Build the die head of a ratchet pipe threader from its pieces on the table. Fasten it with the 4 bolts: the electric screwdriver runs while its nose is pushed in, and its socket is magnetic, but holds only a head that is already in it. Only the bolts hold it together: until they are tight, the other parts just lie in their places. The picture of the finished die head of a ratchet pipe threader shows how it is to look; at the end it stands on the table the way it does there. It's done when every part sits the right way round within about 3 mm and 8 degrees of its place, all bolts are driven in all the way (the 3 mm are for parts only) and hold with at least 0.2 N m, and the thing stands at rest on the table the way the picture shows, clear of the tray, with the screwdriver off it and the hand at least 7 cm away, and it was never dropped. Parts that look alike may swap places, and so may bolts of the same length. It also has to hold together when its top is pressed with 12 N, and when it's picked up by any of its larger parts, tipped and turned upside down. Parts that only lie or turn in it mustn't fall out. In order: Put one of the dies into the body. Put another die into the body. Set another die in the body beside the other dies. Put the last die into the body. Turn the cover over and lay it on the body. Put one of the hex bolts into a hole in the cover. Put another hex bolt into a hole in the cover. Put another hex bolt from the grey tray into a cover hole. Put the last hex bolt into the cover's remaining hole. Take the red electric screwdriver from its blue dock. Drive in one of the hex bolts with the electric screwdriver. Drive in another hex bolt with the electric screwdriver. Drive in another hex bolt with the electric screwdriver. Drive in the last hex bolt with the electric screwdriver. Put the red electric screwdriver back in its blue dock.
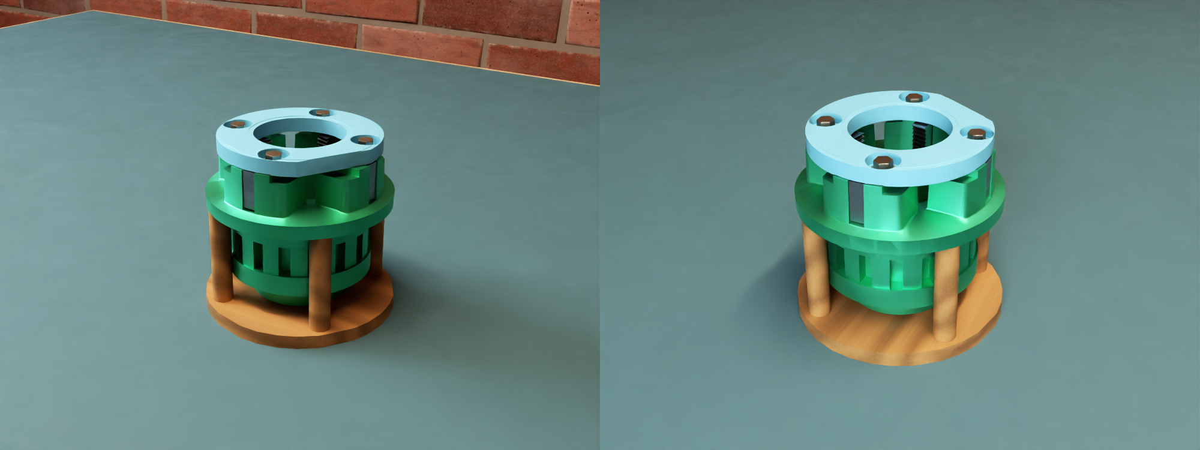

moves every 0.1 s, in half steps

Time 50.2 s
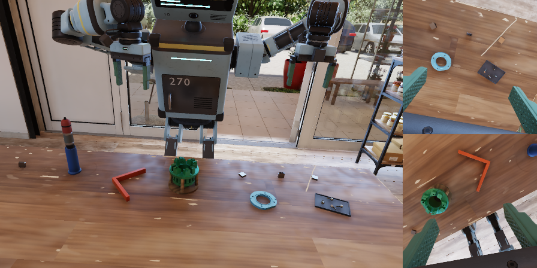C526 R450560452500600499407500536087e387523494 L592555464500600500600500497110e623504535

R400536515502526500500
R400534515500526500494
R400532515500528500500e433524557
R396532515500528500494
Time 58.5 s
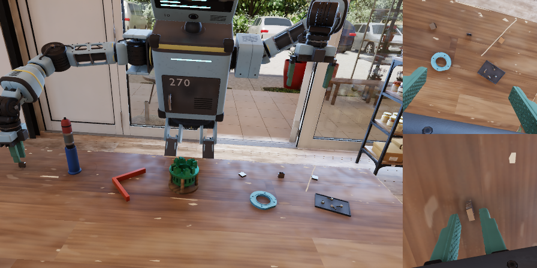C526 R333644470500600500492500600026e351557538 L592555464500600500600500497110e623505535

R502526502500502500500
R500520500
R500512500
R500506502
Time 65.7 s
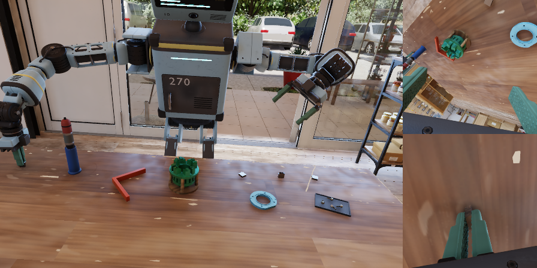C526 R333648470500600500493500600007e351557536 L575578463429569485550536421110e639553543

L410508483472534518500
L408498489472534516500e487534450
L410490491472532514500e485518450
L418494493476528512500e485514452
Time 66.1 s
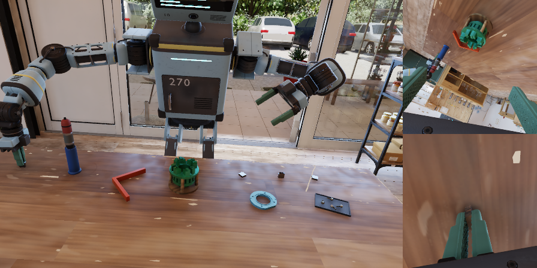C526 R333649470500600500493500600007e351558536 L556579460419558492525522406110e636561531

L424494497478526510500e483512454
L434490501478524508500e482506458
L442492503482520506500e484502464
L450496503486518506500e486502468
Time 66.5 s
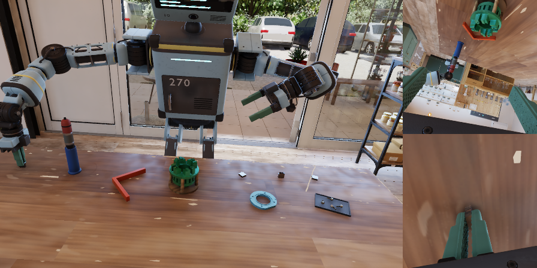C526 R333649470500600500493500600007e351558536 L541577460415552499506508401110e633563522

L458494504486514504500
L470496504490510502500e490498480
L480496504494508502500
L490498502
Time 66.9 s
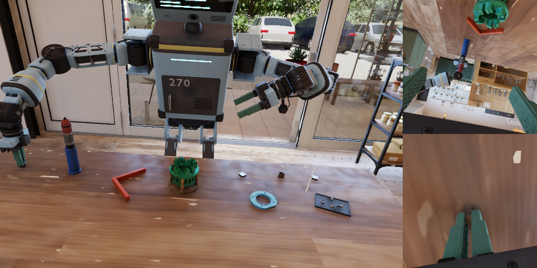C526 R333649470500600500493500600007e351558536 L534576460414550503497500400110e630562517

hold
hold
hold
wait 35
R500496500
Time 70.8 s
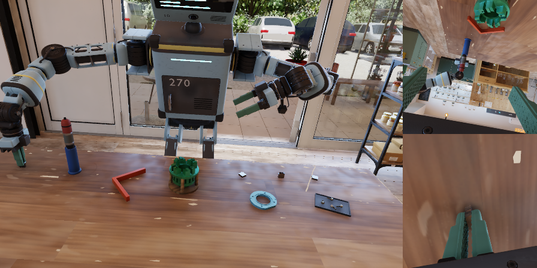C526 R333649470500600500493500600007e351558536 L533576460413550503497500400110e630563517

R500490500
R500474500
R504458500498500498500
R516444498498502494500
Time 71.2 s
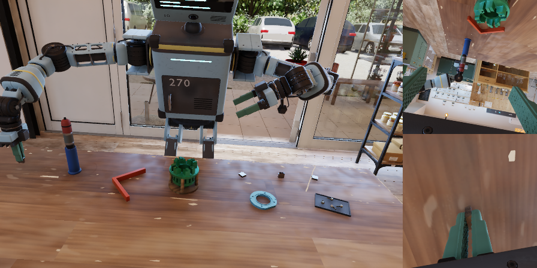C526 R333642470501600499493501600007e350557539 L533576460413550503497500400110e630563517

R532438500496502490500
R556434497494504482500
R576436497492508476500
R588436497490508472500
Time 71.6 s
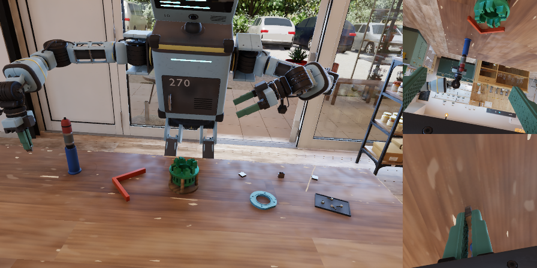C526 R346628469514599494498507600007e349554546 L533576460413550503497500400110e630563517

R592436497490508468500
R594434495490508468500
R594434495490508468500
R594432495490508468500
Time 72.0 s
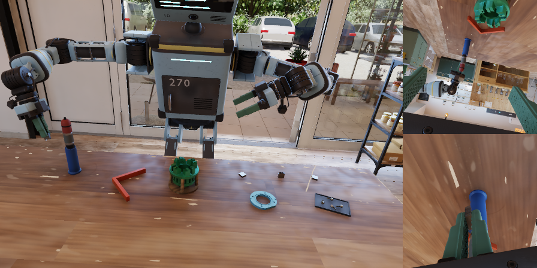C526 R366614469535592485506513599007e348553553 L533576460413550503497500400110e630563517

R594430495490508466500
R592430495492508466500
R592432495492506466500 L498500500
R592432495492506466500 L494502500502500500500
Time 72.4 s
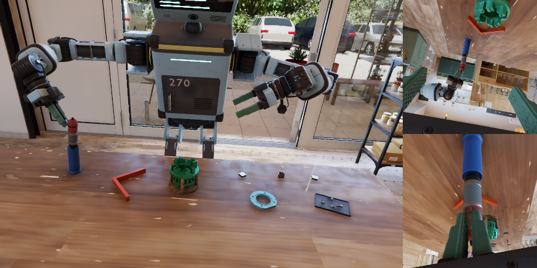C526 R385599468555580478515517597007e347552557 L533576460413550503497500400110e630563517

R596432495492506466500 L488506500510498502491
R598440495492506466500 L472512500526494506500
R596454495492506464500 L454520499542490510480
R598476495492506462500 L436526499556488515500e470524462
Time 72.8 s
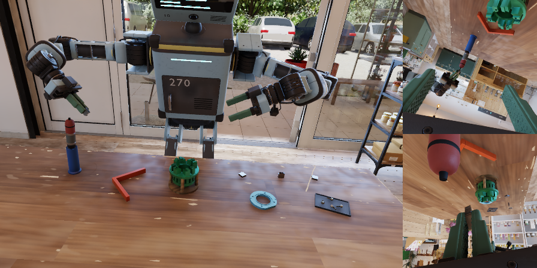C526 R406587467572563471524517596007e347551558 L526580460410544509501523403090e627566513

R604496497492506462500 L426528499564488515488
R606508497494506460500 L422528499568490513500
R610514497494504460500 L420532499572492511489
R608514495492504460500 L422530499570494509500e447536453
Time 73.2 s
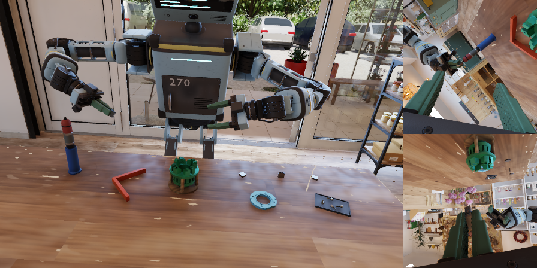C526 R426588466585542467531513594007e348553554 L511585460406529520503564423066e618573503

R604514495492504460500e507514444 L424528499568498507488e442542457
R596516497494504462500 L430524499564500505500e438558467
R588516497494502466500 L436524501562502503491e434568477
R586518499496502468500 L438522501558504501500e430568485
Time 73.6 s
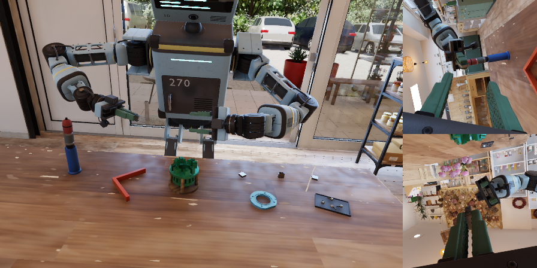C526 R448591466592515464536507593007e350557541 L495591460406513531501593462045e605585495

R586516497496502468500 L436522501554506501500e426566489
R584514497496502468500 L438518503546506501497e432554491
R576512499496502470500 L446512507534504500500
R558508501496500476500e534586482 L460506508518502500500
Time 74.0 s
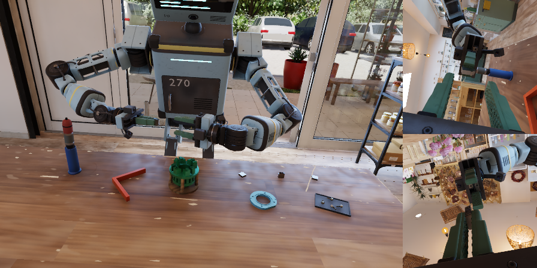C526 R467594465592491463537500593007e356574530 L481595461407501537500600498042e591596493

R534506500496500486500 L476504506508500500500
R516504500498500494500 L488502504
R506500500500500498500
hold
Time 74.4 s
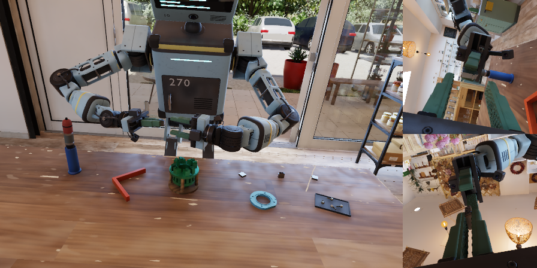C526 R470595465592486463537500593007e359582529 L479595462407500537500600500042e588597493

hold
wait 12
L498500500
L496500502
L488500504500500502500
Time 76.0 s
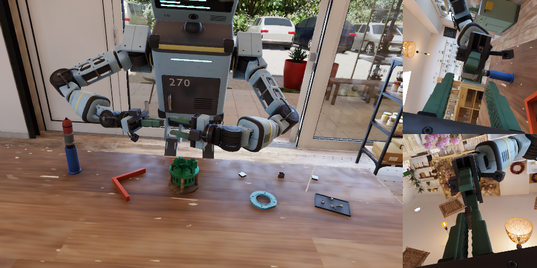C526 R470595465592486463537500593007e359582529 L479595462407500537500600499042e588597493

L480500508
L474500510502500502500
L472500512
L474502510
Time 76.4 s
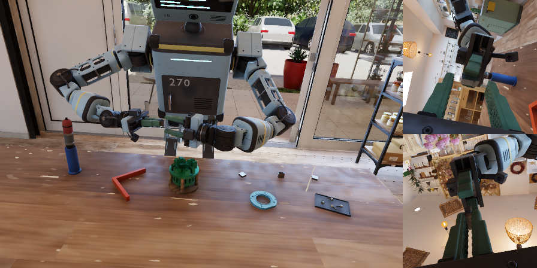C526 R470595465592486463537500593007e359582529 L473595464407498537498600500042e585598492

L480500508
L488500504
L494500502
hold
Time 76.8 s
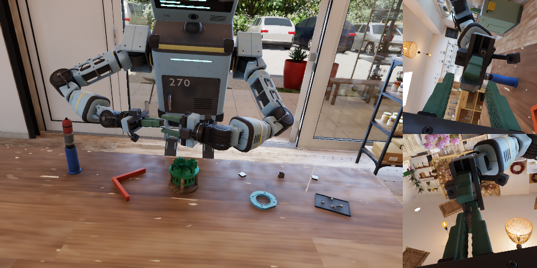C526 R470595465592486463537500593007e359582529 L470595465407498537498600500042e583599492

hold
L502500500500500500460
L502500500500500500460
L500500500500500502463
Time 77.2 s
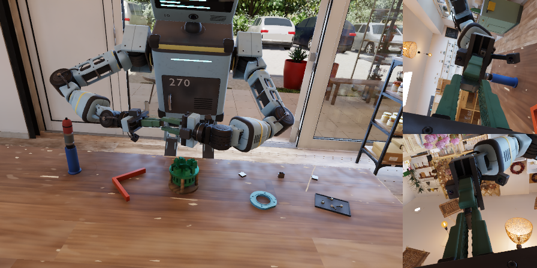C526 R470595465592486463537500593007e359582529 L471595465407498537498600500024e583599492

hold
L500500500500500500500
hold
L500500500
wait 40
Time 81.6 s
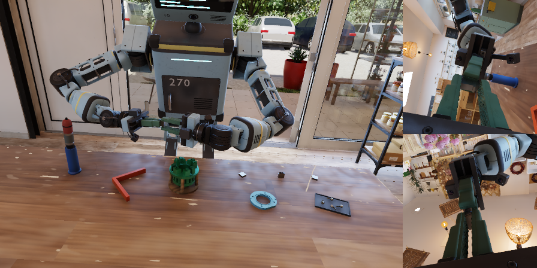C526 R470595465592487463537500593007e359582529 L471595465407498537498600500023e583599492

R500500500500500500514
hold
hold
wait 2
R498500502 L502500498
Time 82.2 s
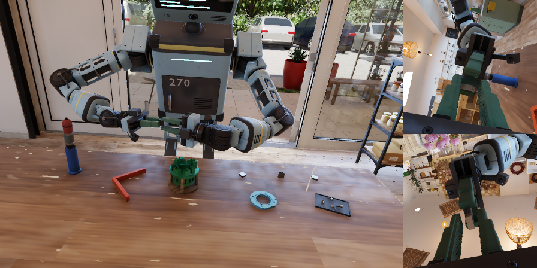C526 R470595465592487463537500593021e359582529 L471595465407498537498600500023e583599492

R492502504e496506512 L506500498
R478504510 L514502494500500496500
R464504518 L520506488502500488500
R448502531 L520512484506500472500
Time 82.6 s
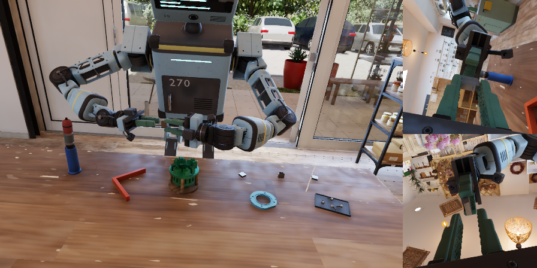C526 R464596468592487463537500593021e357581534 L474596463407503537504600502023e585598492

R437506545 L518522482512500456500
R429504557 L514528480515500444500e510416460
R425500565 L510532480517496436500
R433500561 L508532480515492432500
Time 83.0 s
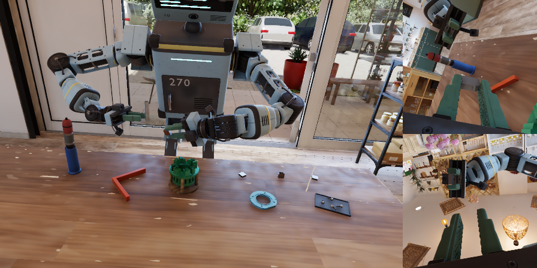C526 R449596481592487463538500593021e350569547 L477603459415537538544589513023e587582484

R445502553 L510536482515488430500
R466500536 L512532478511484430500
R484500518 L514530478509480432500e460408468
R494500506 L514530478507476432500
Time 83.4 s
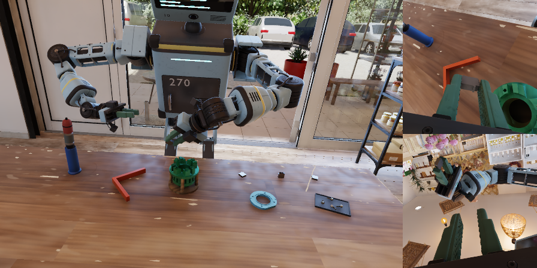C526 R443596487592487463538500593021e348561554 L480610455439572533579555528023e581563476

R498500502 L516528476503472432500
L516528476499470434500
L516526476495470438500
L514528480495472446500e430450493
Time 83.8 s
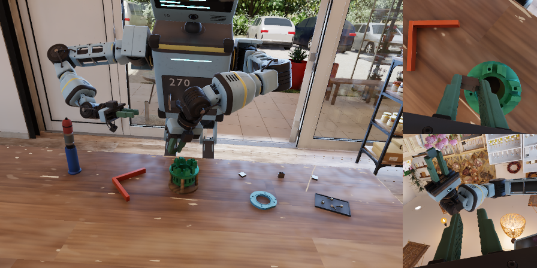C526 R443596487592486463537500593021e348561554 L483616450472593522588515546023e567549473

L512530482492474456500
L508532490494484470500
L502530496496492484500
L502524500
